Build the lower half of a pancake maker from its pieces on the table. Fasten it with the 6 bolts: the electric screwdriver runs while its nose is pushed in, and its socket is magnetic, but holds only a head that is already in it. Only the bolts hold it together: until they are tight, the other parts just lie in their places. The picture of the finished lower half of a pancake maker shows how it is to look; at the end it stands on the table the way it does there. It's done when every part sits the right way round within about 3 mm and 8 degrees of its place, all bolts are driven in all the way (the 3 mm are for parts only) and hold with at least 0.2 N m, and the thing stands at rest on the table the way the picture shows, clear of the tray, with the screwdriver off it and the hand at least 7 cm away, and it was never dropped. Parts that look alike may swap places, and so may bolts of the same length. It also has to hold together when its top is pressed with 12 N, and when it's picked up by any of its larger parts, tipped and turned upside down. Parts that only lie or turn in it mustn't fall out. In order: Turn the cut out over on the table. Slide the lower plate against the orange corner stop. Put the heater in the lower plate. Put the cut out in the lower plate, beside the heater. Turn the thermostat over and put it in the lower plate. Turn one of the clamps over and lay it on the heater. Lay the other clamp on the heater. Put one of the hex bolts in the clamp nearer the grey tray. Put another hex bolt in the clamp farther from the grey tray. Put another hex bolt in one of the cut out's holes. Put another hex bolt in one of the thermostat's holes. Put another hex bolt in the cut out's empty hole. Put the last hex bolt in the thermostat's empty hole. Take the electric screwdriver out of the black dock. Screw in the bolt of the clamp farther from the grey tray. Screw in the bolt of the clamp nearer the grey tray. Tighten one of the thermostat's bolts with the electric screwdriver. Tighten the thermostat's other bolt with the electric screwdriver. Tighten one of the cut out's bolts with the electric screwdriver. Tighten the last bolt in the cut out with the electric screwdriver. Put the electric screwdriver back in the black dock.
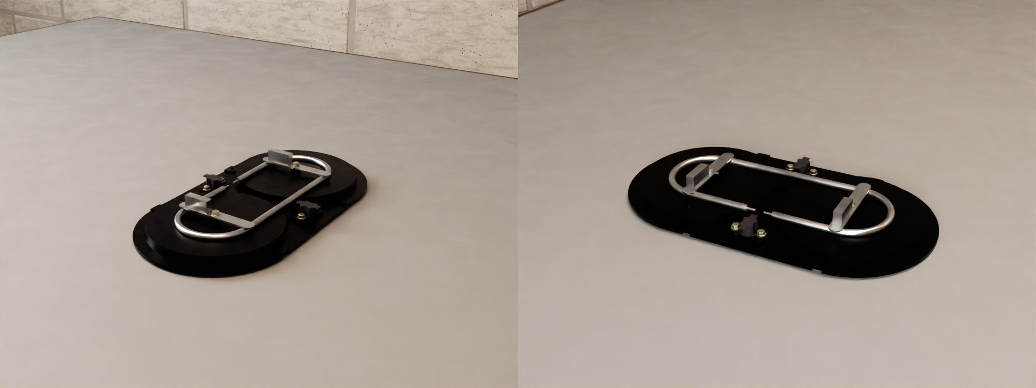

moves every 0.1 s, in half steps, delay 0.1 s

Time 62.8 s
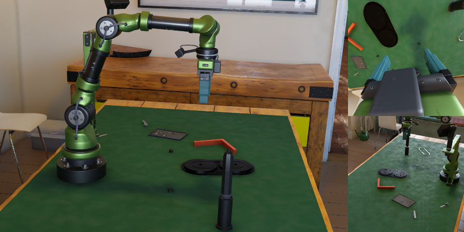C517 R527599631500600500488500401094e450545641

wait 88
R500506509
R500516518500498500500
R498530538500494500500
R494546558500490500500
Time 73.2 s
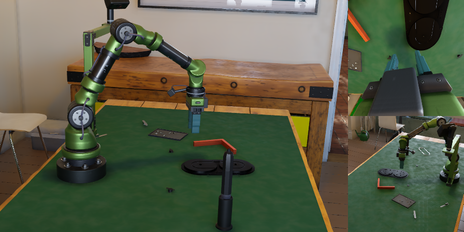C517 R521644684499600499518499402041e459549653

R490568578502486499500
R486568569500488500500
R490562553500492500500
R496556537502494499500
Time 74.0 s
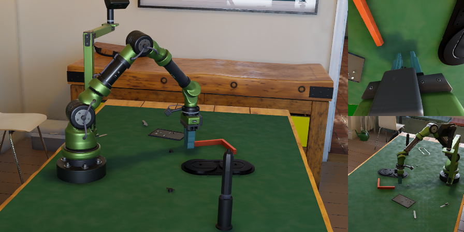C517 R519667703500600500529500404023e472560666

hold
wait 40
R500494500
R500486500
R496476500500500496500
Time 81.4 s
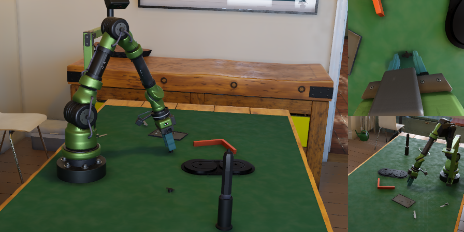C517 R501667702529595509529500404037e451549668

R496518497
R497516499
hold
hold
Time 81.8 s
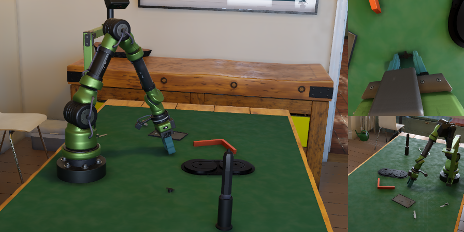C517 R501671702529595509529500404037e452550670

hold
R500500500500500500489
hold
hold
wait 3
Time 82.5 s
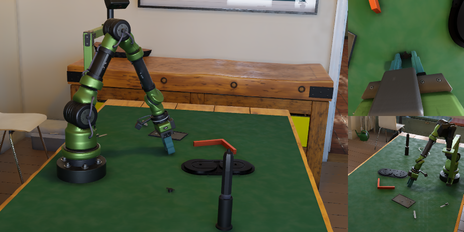C517 R501671702529595509529500404030e452550670

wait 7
R500496500498500501500
R498490501499500503500
R496484500496502511500
R490482502494502520500
R484486503489500534500
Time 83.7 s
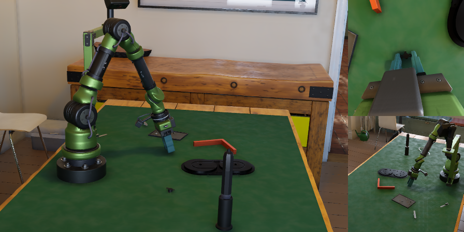C517 R500669702526596507529499404030e453550668

R475492503486500544500
R469496506486500551500
R468498506485500553500
R469498506484500556500
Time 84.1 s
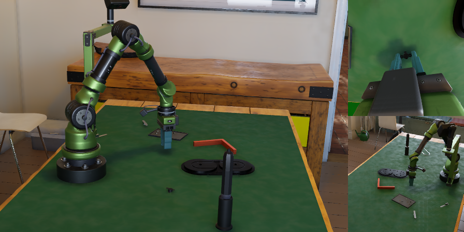C517 R496667703497600498529499404030e462553664

R469498504484500556500
R469498504484500556500
R469498504484500554500
R469498506484500554500
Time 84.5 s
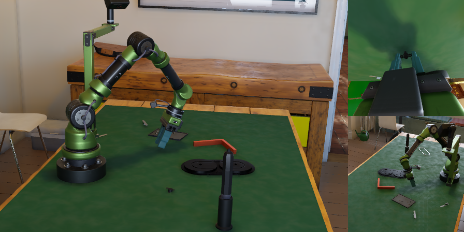C517 R489666704458590487529500404030e474563667

R468498506484500554500
R469500506485500552500
R472500507485500549500
R478504506487500539500
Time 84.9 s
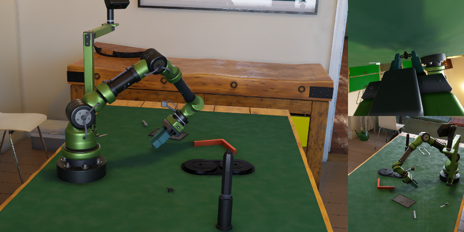C517 R483666705427565478529500404030e485579673

R484508503493500528500
R492508502496500515500
R498508501
hold
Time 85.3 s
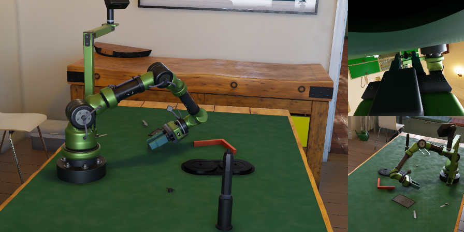C517 R479667706415546474529500404030e489590676

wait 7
R500500500500500500515
R500500500500500500506
hold
hold
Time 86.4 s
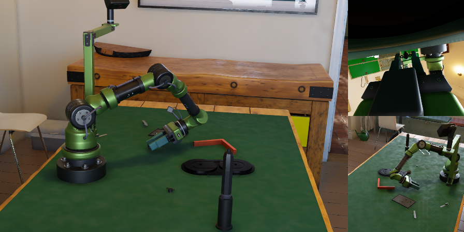C517 R479668706415546474529500404030e490591676

hold
hold
hold
hold
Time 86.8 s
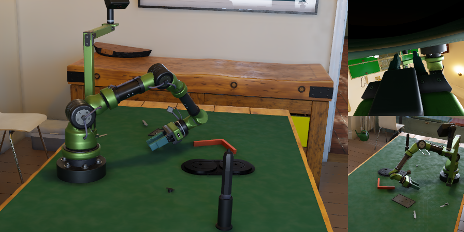C517 R479668706415546474529500404036e490591676

hold
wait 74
R500496500
R500488500
R503476496499500498500
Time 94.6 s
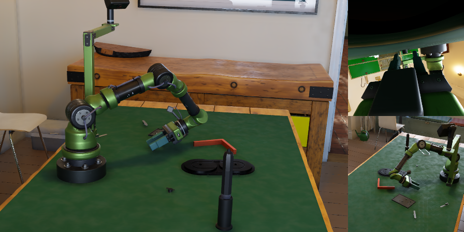C517 R479667706415546474529500404036e490591676

R511464490500502496500
R529462482502502486537
R554470465503502474500
R574480452503504463500
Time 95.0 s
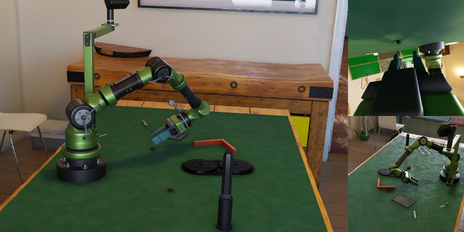C517 R484660703419552475528499404036e488584673

R587488446505506458500
R593494443507506455500
R596500437506506453500
R597502434506508453500
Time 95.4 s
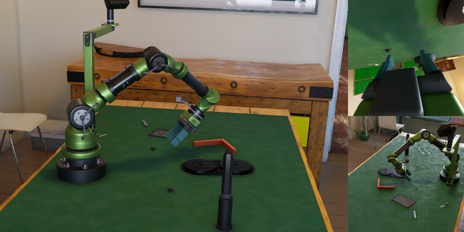C517 R503658691438576481523495403073e485574665

R596500437508508452500
R595498440509508454500e484470452
R594500438509508454500
R594504438509510454500
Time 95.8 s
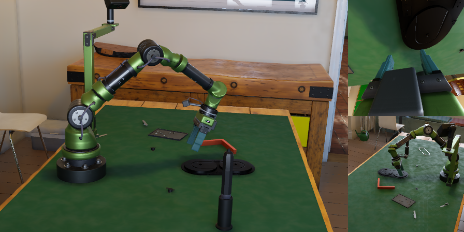C517 R523658678466594490515495401073e481567656

R594508440510510455500
R582514448509508463500
R557526462507504472500
R531534477506502484500
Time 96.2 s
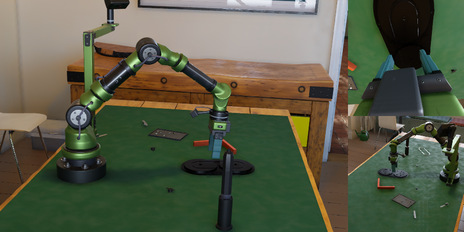C517 R542660666495600498507498400073e480564648

R511532490
R502522499501500497500
hold
hold
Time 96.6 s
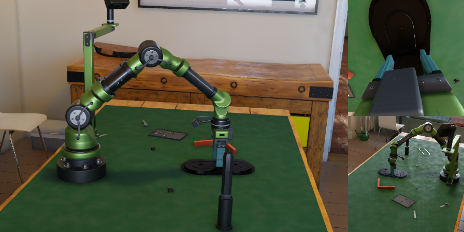C517 R544666664500600500507500400073e482566646

R500500500
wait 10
R500502500
R500508500
R502514499
R502516499
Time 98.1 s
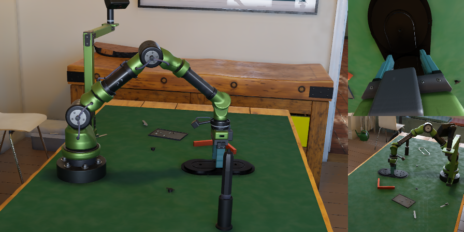C517 R544667664500600500507500400073e482566646

R500514500
hold
R500504500
R500500500500500500495
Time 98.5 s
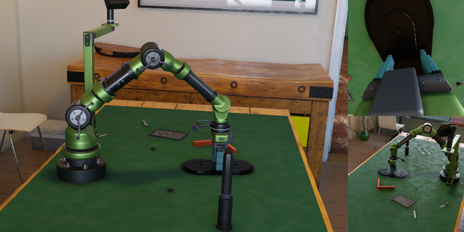C517 R544670664500600500507500400073e483567646

R500500500
hold
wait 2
R500502500
R501506502
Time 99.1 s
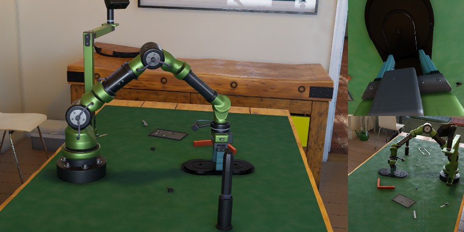C517 R544670664500600500507500400068e483567646

hold
hold
R500504500
R500504500500498500495
hold
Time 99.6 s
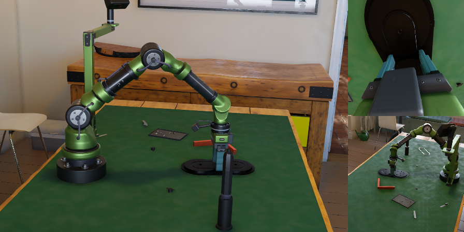C517 R544670664500600499507499400068e483568646

hold
R500504500502500499505
hold
hold
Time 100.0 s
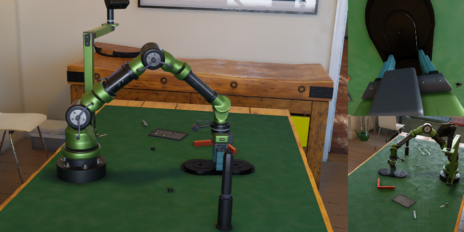C517 R544670664500600500507500400065e483568646

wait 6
R500502500
hold
R501496502
R500490504500502500500
R495484513500506500500
R489484527500514500500
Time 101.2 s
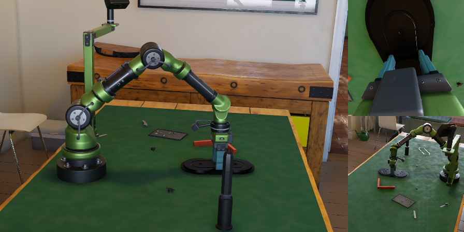C517 R544669665500600500506500400065e483567646

R481488544500522500500
R475492558500530500500
R471496565500534500500
R466498569500536500500
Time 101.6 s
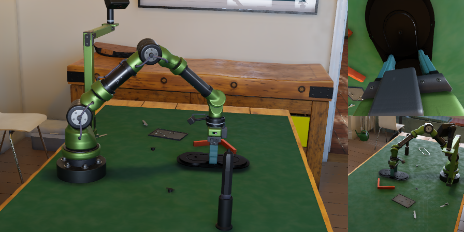C517 R540667675500600499488499401065e481565652

R466498569500536500500
R468498568500534500500
R474500561500530500500
R483502548500522500500
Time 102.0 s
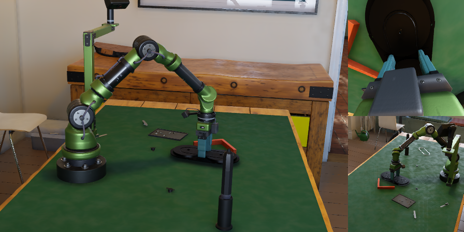C517 R533667690500600499463499407065e477564661

R491502533502512499500
R497502517502506499500
R499502507500502500500
R501500502
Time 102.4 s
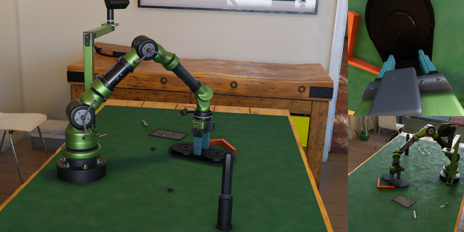C517 R531668696500600500455500411065e476564665

hold
hold
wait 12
R500500500
R501502502
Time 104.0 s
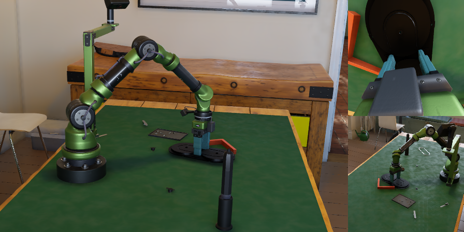C517 R531668696500600499455499411065e476564665

R501504502
R498504501499500503500
R498504501
R500504500500500500500
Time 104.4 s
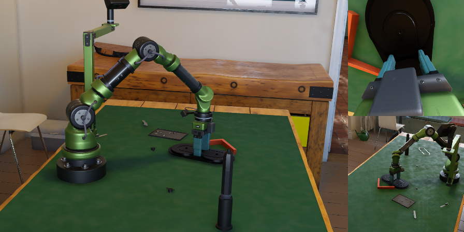C517 R531670696499600499455499411065e477565666

hold
R500500500
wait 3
R500500500500500500514
R500500500500500500503
hold
